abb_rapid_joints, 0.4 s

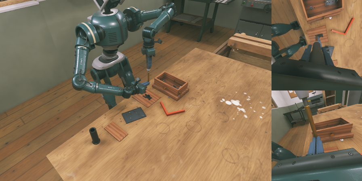R joints 45 43 -80 92 -28 37 -107, 404 -13 125, 0 98 -21, 100 0 0, 2. L joints 109 14 -102 99 -73 80 -38, 405 -2 291, -1 0 -100, 87 -49 -1, 35. Torso joints 435. Base. Camera 1064 -765 905, -55 53 -65, 72 70 -5
T_ROB_R: MoveAbsJ [44.7,43.0,-80.4,91.8,-27.7,37.2,-107.3], vmax, fine, tool0;
T_ROB_R: g_MoveTo 1.6;
T_ROB_L: MoveAbsJ [108.9,14.4,-102.5,98.7,-72.6,80.3,-38.4], vmax, fine, tool0;
T_ROB_L: g_MoveTo 35.4;
Set_torso [435.1];
Set_base [0.0,0.0,0.0];

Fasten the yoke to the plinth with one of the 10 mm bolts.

T_ROB_R: g_MoveTo 16.6;
T_ROB_L: MoveAbsJ [109.2,14.5,-102.1,98.6,-72.3,80.7,-38.5], vmax, fine, tool0;
T_ROB_L: g_MoveTo 0.3;
Set_base [0.0,-0.2,0.0];
